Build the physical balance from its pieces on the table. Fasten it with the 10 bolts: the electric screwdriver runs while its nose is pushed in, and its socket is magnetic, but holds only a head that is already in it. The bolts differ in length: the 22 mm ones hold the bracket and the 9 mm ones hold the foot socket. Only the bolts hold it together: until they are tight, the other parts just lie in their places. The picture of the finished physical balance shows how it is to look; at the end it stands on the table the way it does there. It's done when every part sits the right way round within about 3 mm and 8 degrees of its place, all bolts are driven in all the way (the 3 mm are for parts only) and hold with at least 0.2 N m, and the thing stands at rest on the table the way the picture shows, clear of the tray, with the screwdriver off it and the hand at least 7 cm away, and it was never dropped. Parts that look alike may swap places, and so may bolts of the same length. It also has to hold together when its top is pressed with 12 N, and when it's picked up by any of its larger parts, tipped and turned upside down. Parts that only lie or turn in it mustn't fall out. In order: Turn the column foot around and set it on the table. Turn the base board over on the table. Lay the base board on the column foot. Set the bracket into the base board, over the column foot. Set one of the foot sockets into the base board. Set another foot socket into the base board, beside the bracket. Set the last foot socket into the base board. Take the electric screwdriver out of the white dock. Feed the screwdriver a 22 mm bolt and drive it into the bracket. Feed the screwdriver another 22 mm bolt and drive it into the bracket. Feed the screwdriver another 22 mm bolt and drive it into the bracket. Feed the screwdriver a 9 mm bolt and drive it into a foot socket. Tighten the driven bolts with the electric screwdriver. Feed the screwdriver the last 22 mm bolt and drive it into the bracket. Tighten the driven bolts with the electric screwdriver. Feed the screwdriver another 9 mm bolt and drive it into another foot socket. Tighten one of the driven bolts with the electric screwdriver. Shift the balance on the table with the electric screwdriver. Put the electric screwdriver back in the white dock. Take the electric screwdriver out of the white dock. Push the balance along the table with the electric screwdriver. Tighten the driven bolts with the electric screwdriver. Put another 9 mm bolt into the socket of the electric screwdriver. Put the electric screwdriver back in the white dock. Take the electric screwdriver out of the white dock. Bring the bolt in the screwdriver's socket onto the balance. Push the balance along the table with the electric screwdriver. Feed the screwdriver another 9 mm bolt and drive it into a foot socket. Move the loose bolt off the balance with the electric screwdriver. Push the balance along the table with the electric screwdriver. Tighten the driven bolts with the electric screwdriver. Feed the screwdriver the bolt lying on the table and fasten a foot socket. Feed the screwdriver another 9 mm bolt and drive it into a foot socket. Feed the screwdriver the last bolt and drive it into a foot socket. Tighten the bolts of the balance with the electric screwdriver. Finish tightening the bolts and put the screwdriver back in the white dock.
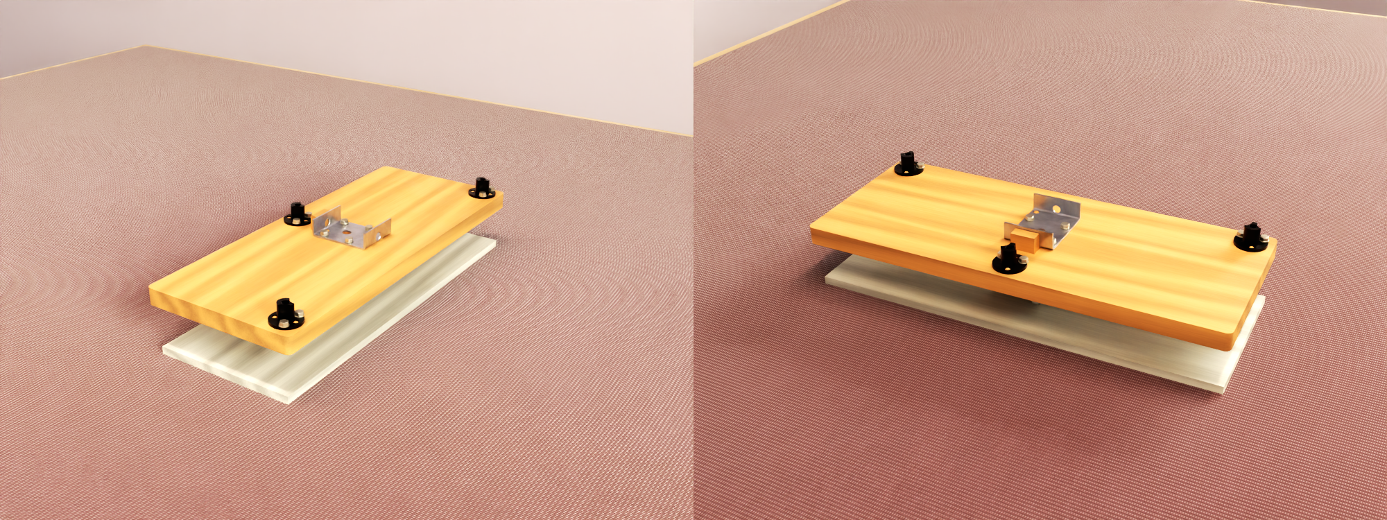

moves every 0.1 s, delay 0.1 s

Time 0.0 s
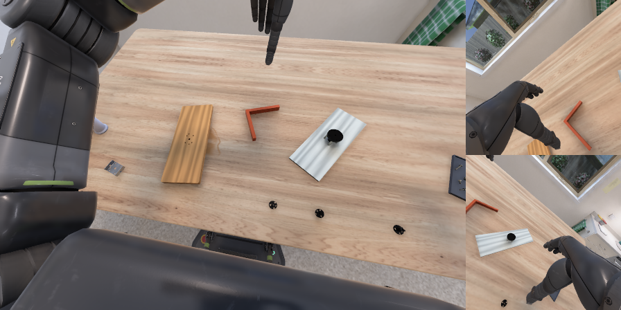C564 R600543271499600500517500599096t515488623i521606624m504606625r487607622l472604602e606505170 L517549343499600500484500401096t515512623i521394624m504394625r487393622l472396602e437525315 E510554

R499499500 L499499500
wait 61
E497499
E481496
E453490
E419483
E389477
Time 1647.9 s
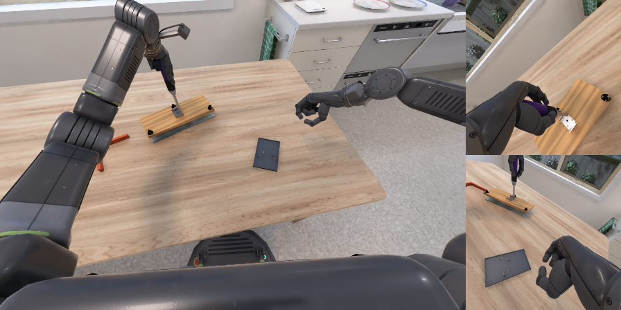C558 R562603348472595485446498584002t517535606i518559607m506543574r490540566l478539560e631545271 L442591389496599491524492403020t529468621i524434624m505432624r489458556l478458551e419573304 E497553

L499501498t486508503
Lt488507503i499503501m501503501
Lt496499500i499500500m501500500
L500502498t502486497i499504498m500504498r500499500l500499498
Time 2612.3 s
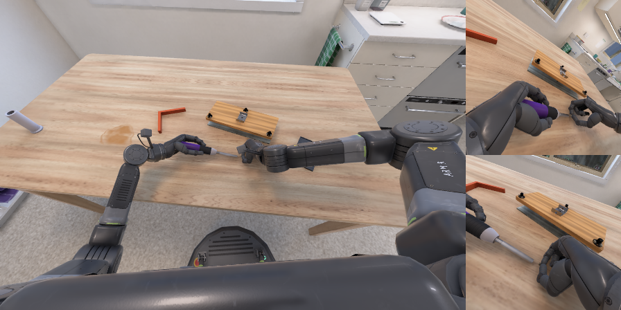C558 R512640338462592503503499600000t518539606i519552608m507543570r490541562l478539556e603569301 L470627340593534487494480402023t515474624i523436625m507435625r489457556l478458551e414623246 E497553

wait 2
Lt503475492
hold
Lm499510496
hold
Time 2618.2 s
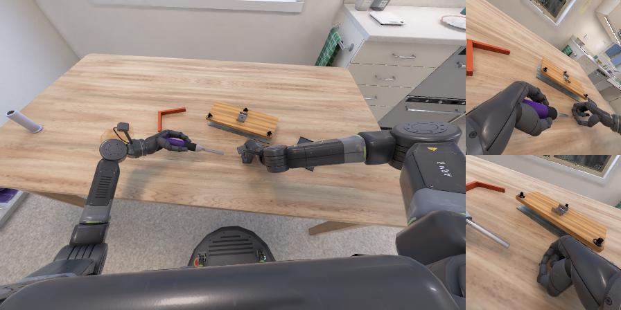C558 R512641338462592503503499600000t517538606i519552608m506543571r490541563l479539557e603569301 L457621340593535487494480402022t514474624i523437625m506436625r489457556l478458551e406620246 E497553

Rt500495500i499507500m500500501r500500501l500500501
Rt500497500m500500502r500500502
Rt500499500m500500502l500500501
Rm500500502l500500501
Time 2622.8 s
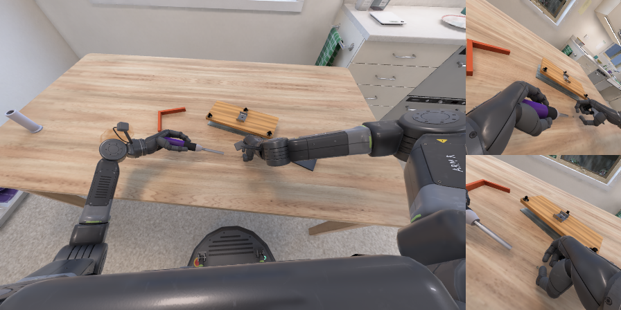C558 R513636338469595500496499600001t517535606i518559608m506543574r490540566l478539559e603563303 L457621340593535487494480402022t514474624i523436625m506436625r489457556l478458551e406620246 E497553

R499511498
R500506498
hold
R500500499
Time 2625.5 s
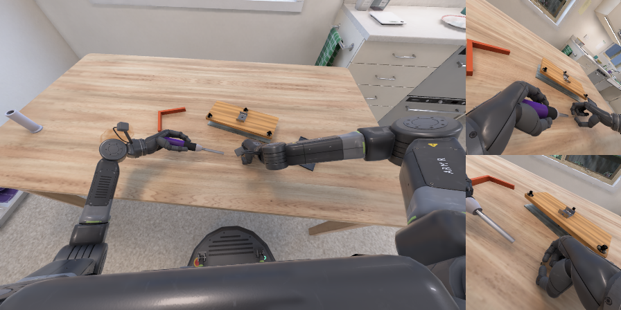C558 R512641337468595500493498600001t518535606i518559608m506543574r490540566l478539559e602567302 L457621340593535487494480402022t514474624i523436625m506435625r489457556l478458551e406620246 E497553

R500502500i501495500
Ri500496499
hold
Rt500500499r500500499
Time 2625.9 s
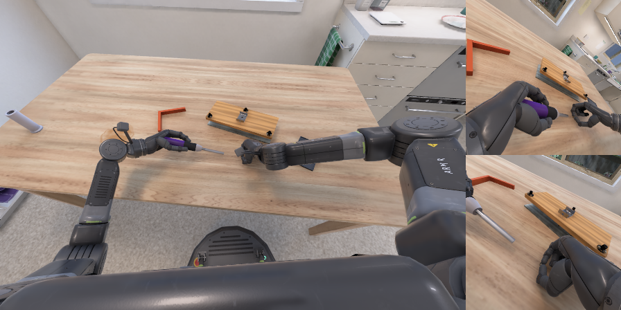C558 R512641338468595500493498600000t518537606i519553608m506543574r490540566l478539559e602567302 L457621340593535487494480402022t514474624i523436625m506435625r489457556l478458551e406620246 E497553

Rt500501499i500497498m500500497r500500497l501500498
hold
R501498500t500502499m500500497r500500497l501500497
R501495500i500498500m500500497r500500497
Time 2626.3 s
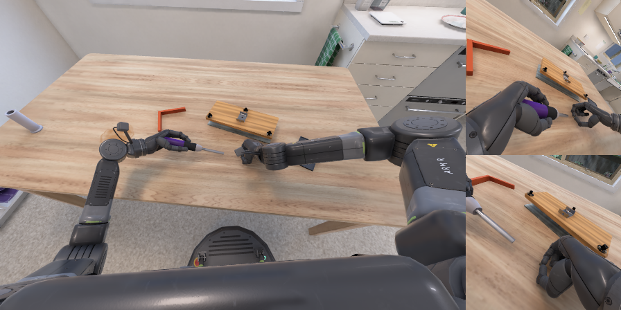C558 R512641337468595500493498600000t518537605i519551607m506543571r490540564l479539558e602567302 L457621340593535487494480402022t514474624i523436625m506435625r489457556l478458551e406620246 E497553

R501491500t500502500m500500497l500500498
R500489499i500498499m500500497r500501498l500501498
R500489499t500503500m500501498r500501498
R500491499t500503499i500497498
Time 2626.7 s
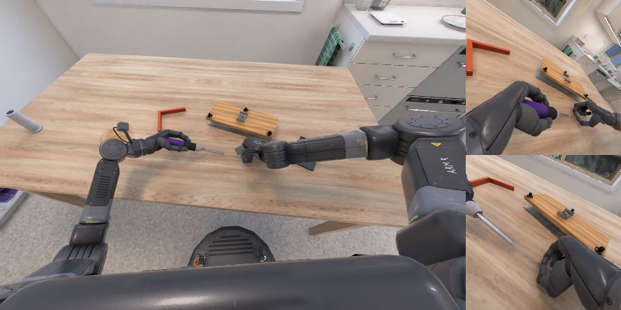C558 R512638338469595500493498600000t518538606i519551607m506543568r490540561l479540555e603566302 L457621340593535487494480402022t514474624i523436625m506435625r489457556l478458551e406620246 E497553

R501494499m500501499r500501499
hold
Rr500501499
hold
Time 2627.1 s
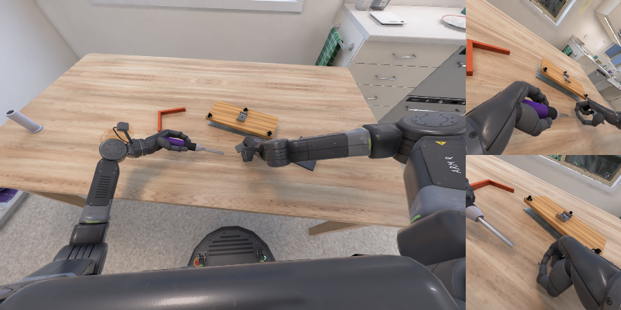C558 R512636337469595500493498600000t518538606i519551608m506544566r490542559l479540554e603565302 L457621340593535487494480402022t514474624i523436625m506435625r489457556l478458551e406620246 E497553

hold
Lt503475491
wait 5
R500500499
R500505499
R500510499
R500510499
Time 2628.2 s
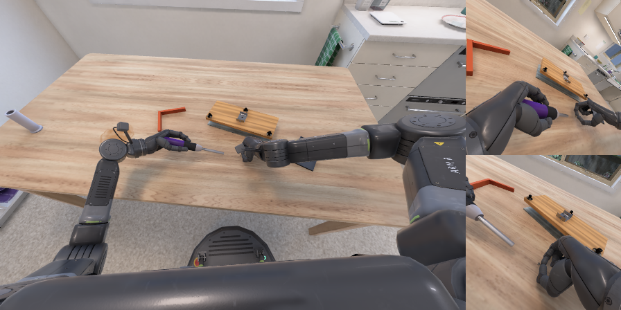C558 R512638338469595500493498600000t518538606i519551608m506544566r490542559l479540554e603566302 L457621340593535487494480402022t514474624i523436625m506435625r489457556l478458551e406620246 E497553

R500506499
R500503500
Rt500502499i500498499
Rt500501500i500499500
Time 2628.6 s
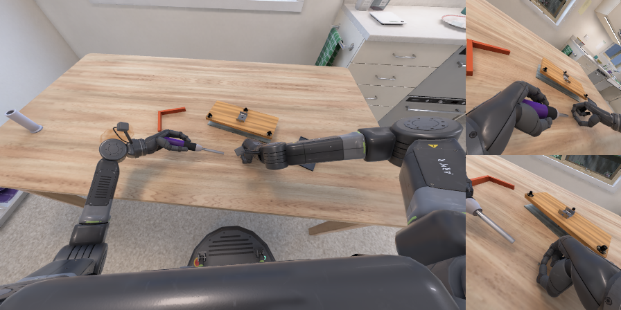C558 R512640338468595500493498600000t518538606i519551608m506544566r490542559l479540554e602568302 L457621340593535487494480402022t514474624i523436625m506435625r489457556l478458551e406620246 E497553

Rt500499500i500501500 Lt504475492
Rt500498500
Rt500497500i500503500
Rt500496500i499507500m500499503r500500502l500500502
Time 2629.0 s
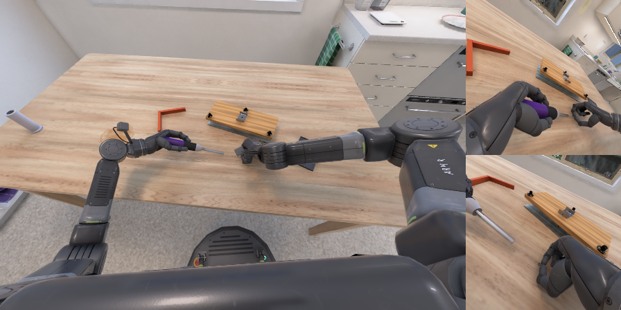C558 R512640338468595500493498600000t518537606i519552608m506544566r490542559l479540554e602568302 L457621340593535487494480402022t515474624i523436625m506435625r489457556l478458551e406620246 E497553

Rt500498500i499507500m500498504r500498503 Lt503475492
Rm500499504r500498504
Rm500499503l500500502
R499499498m500500502r500500502
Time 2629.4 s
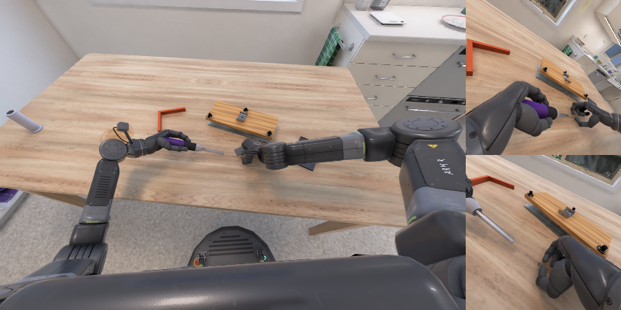C558 R512640338469595500493498600002t518534606i518559608m507543571r490540563l479540556e602568302 L457621340593535487494480402022t515474624i523436625m506435625r489457556l478458551e406620246 E497553

R497500498m500500502r500500502l500500502
R497501499
R499502500m500501502r500500502e498498502
R500502499t500501501r500501501l500499502
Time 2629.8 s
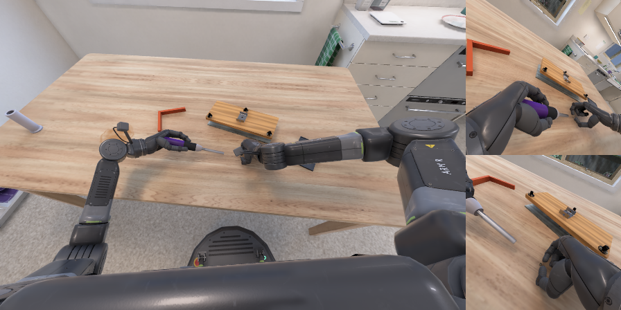C558 R511641338468595500493498600002t517534606i518559608m507543573r490540565l478540558e601568302 L457621340593535487494480402022t515474624i523436625m506435625r489457556l478458551e406620246 E497553

hold
hold
Rt500502501i500497500
Rt500503501i500495500
hold
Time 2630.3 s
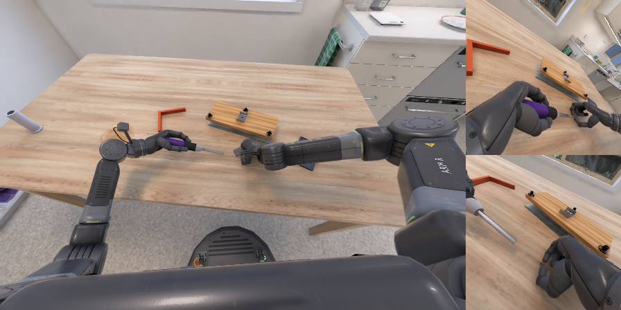C558 R511641338468595500493498600001t517535606i518559608m507543574r490540566l478539560e601567303 L457621340593535487494480402022t515474624i523436625m506435625r489457556l478458551e406620246 E497553

Rt500503501i500495500
Ri500495500
hold
R501502501500500500500t500498500i500499500
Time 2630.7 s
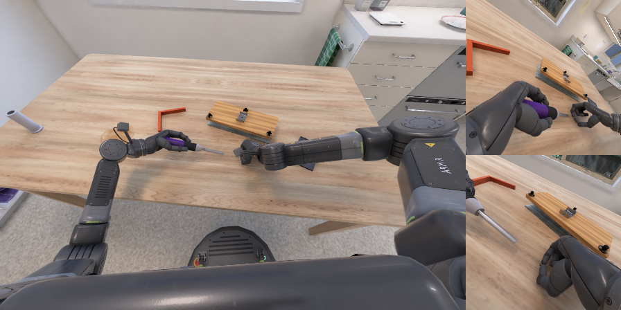C558 R511641337468595500493498600000t517537606i519553608m507543574r490540566l478539560e601567303 L457621340593535487494480402022t515474624i523436625m506435625r489457556l478458551e406620247 E497553

R501499501t501502499i501497498m500500499r500500499l501500499
R501496501i501497498m500500497r500500497l501500497
R500491500t500503499
R500489499m500500497r500500497l500500497
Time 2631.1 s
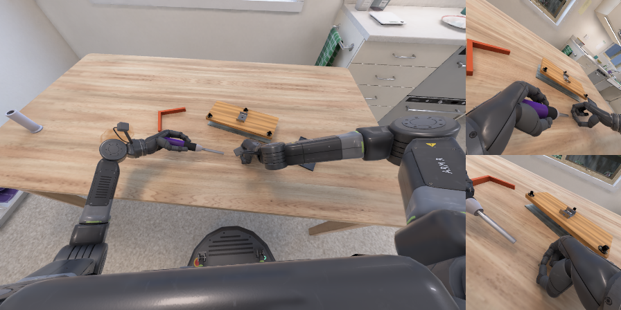C558 R511640338468595499493498600000t518537606i520551607m507543573r490540565l479539559e601567303 L457621340593535487494480402022t515474624i523436625m506435625r489457556l478458551e406620246 E497553

R500489499t500503499i500497499m500500497r500500497l500500498
R501491499m500500497l500500498
Rm500500497r500501498l500501498
Lt502475491
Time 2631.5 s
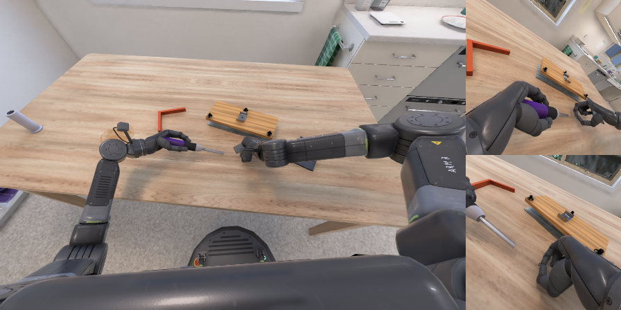C558 R511636338468595499493498600000t518537606i519550608m507544568r490540561l479540555e602565303 L457621340593535487494480402022t515474624i523436625m506435625r489457556l478458551e406620246 E497553

R500498499r499501499l500501499
hold
Lt503475492
hold
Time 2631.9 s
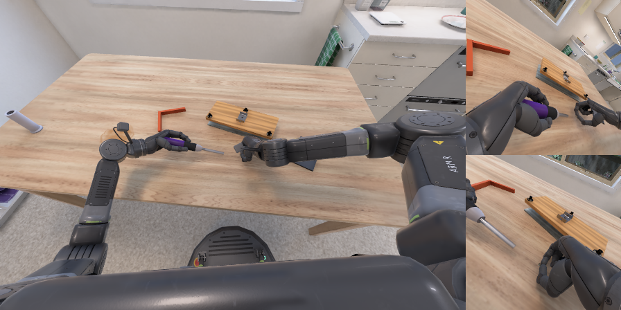C558 R511636337468595499493498600000t518537606i519550608m507544567r490541559l478541554e602565303 L457621340593535487494480402022t515474624i523436625m506435625r489457556l478458551e406620246 E497553

Ri501497498
hold
hold
hold
hold
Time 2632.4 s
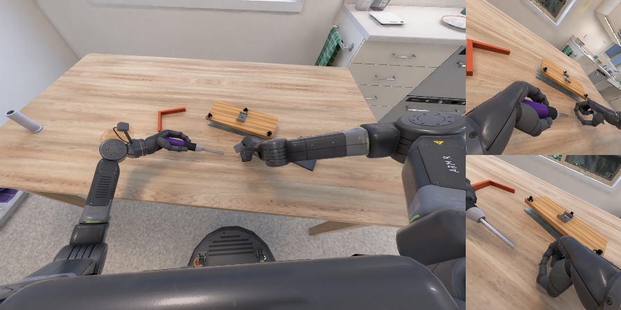C558 R511636338468595499493498600000t518538606i520550608m507544567r490541559l478541554e602565303 L457621340593535487494480402022t515474624i523436625m506435625r489457556l478458551e406620246 E497553

hold
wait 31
Rt501503499 Le491496499
Le478488499
Le470481499
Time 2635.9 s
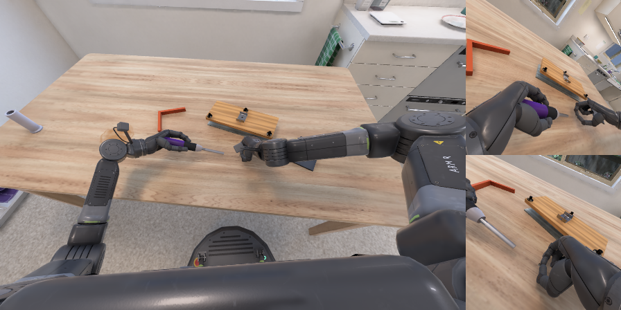C558 R511636337468595499493498600000t518538606i520550608m507544567r490541559l478541554e602565303 L457621340593535487494480402022t515474624i523436625m506435625r489457556l478458551e405619246 E497553

Le468477500
Le470476502
Le472475503
Le479479503
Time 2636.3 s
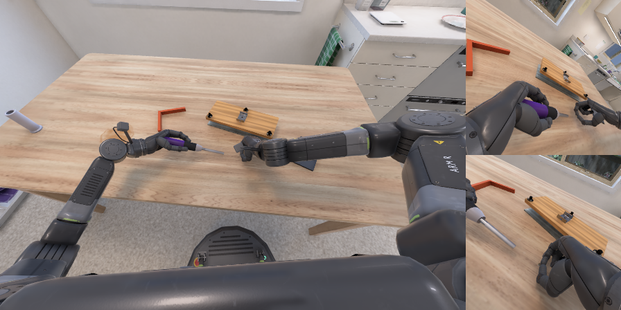C558 R511636337468595499493498600000t518538606i520550608m507544567r490541559l478541554e602565303 L457621340593535487494480402022t515474624i523436625m506435625r489457556l478458551e393611246 E497553

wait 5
Li498513496
hold
hold
hold
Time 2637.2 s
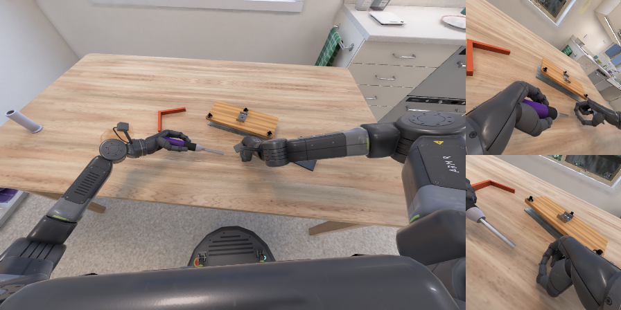C558 R511636337468595499493498600000t518538606i520550608m507544567r490541559l478541554e602565303 L457621340593535487494480402023t514474624i523436625m506435625r489457556l478458551e388605247 E497553

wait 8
R500500500500501501500 L502499499m500509497
R500500500500503502500 L504500499
R499502501500504503500 L508501499
R499504501500505503500 L511502499
R499506501500505504500 L514503499
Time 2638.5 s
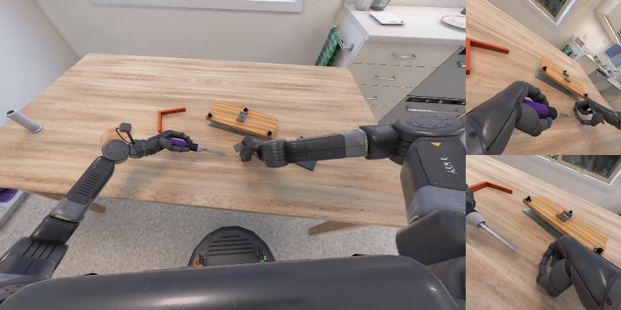C558 R511637338466594501497498600000t518538606i520550608m507544567r490541559l478541554e602566302 L459622340593535487494480402023t514474624i523436625m506435625r489457556l478458551e388606247 E497553

R499506500500505504500 L516504499500499500500
R500505500 L517505499
R500504500500502501500 L517505499
L515503499
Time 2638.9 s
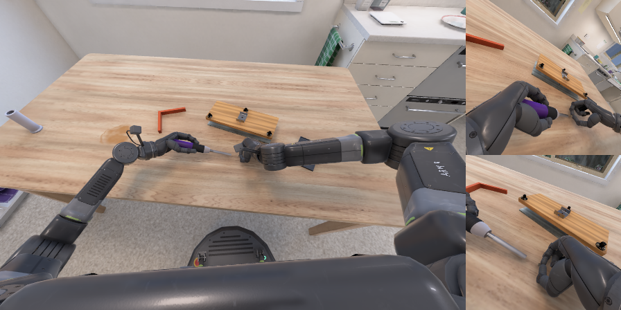C558 R510640339462592502503499600000t518538606i520550608m507544567r490541559l478541554e602570301 L466625340593535488494480402023t514474624i523436625m506435625r489457556l478458551e392609248 E497553

L513502499501499500500
L509501500m500510496
L506501499
R500498499
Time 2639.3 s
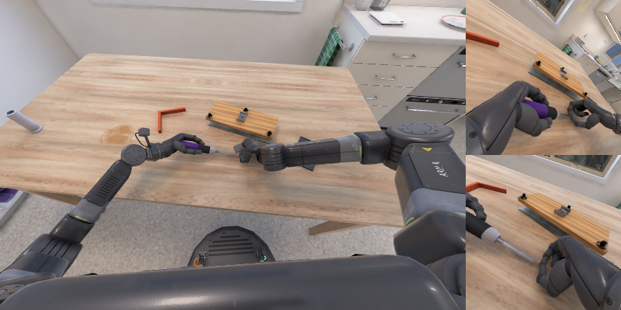C558 R510640339462592502503499600000t518538606i520550608m507544567r490541559l478541554e602571301 L470626340593535489495481402023t514474624i523436625m506435625r489457556l478458551e393610249 E497553

L501499499
hold
hold
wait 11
L500498499500500499500
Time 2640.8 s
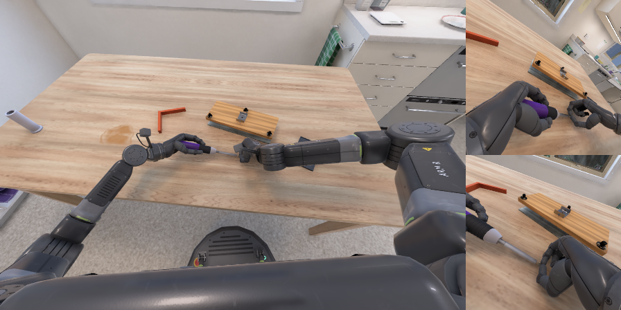C558 R510640339462592502503499600000t518538606i520550608m507544567r490541559l478541554e602570301 L470626340593535489495481402023t514474624i523436625m506435625r489457556l478458551e393610249 E497553

R501499498 L501499499
R501500498 L502500498
R501501498501500500500 L502500498
R501501499 L502500499
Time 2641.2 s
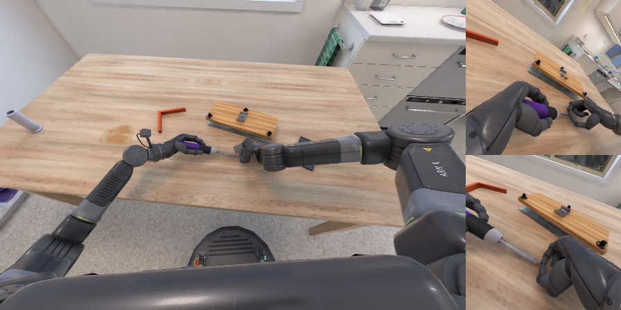C558 R510640338462592503503498600000t518538606i520550608m507544567r490541559l478541554e602571301 L470626340593534489495481402023t514474624i523436625m506435625r489457556l478458551e394611249 E497553

L501500499
L500500499
R500499499
hold
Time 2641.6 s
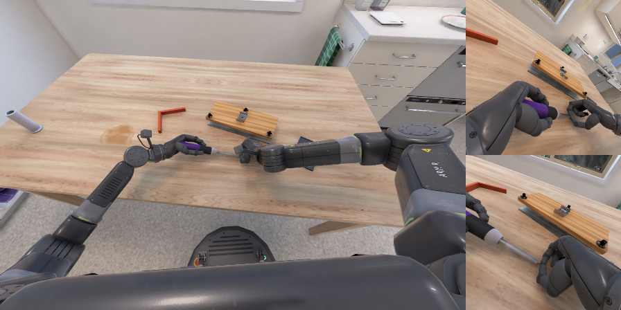C558 R510640338462592503503498600000t518538606i520550608m507544567r490541559l478541554e602571301 L471627340593534489495481402023t515474624i523436625m506435625r489457556l478458551e394611249 E497553

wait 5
Ri500497497
hold
hold
hold
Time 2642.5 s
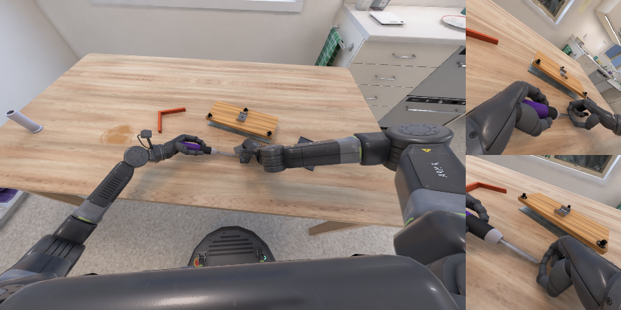C558 R510640338462592503503498600000t518538606i519551608m507544567r490541559l478541554e602571301 L471627340593534489495481402023t515474624i523436625m506435625r489457556l478458551e394611249 E497553

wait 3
Ri501496498m500501499r500501499
R498499500t500503499e497498503
R497499500l500500499
hold
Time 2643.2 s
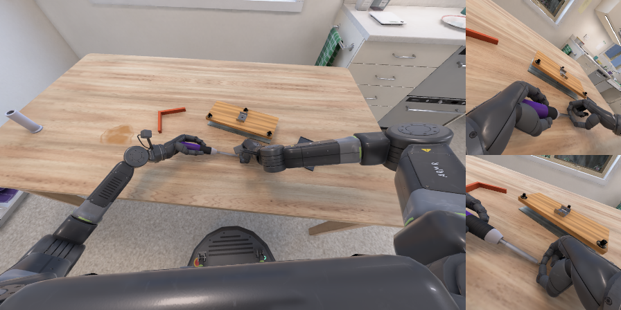C558 R510641339462592503503498600000t518538606i520550608m507544566r490542559l478541554e601571302 L471627340593534489495481402023t515474624i523436625m506435625r489457556l478458551e394611248 E497553

hold
hold
R500499499
hold
Lt502475492
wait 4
Li499512496
hold
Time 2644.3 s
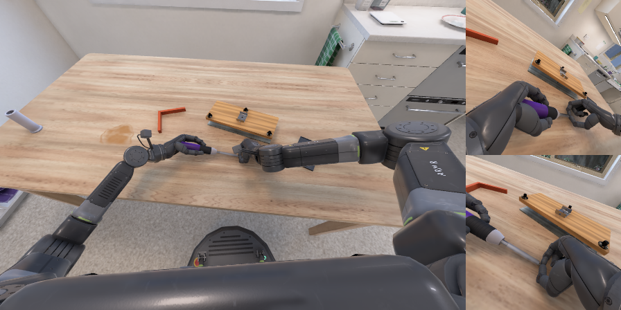C558 R509640339462592503503498600000t518538606i520550608m507545566r490542559l478541553e601571302 L471627340593534489495481402023t515474624i523436625m506435625r489457556l478458551e394611248 E497553

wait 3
Li498513496
hold
hold
R499499499
hold
R499499499
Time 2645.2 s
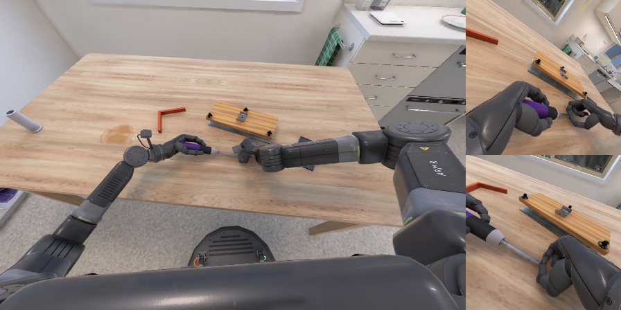C558 R509640339462592503503498600000t518538606i520550608m507545566r490542559l478541553e601571302 L471627340593534489495481402023t515474624i524437625m506435625r489457556l478458551e394611248 E497553

R499499499
R499498499
R499497499
hold
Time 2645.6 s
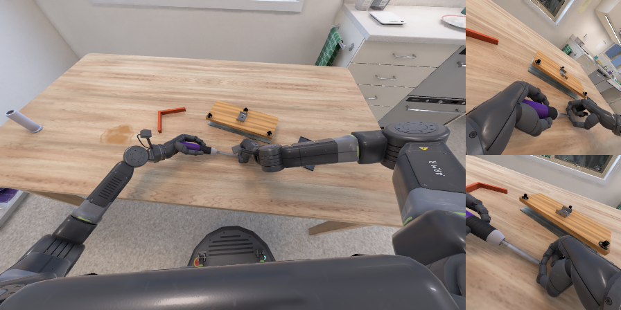C558 R509640339462592503503498600000t518538606i520550608m507545566r490542559l478541553e600571302 L470627340593534489495481402023t515474624i523437625m506435625r489457556l478458551e394611248 E497553

R499497499
hold
R499498499
R498499499
R498500499 Lt503475491
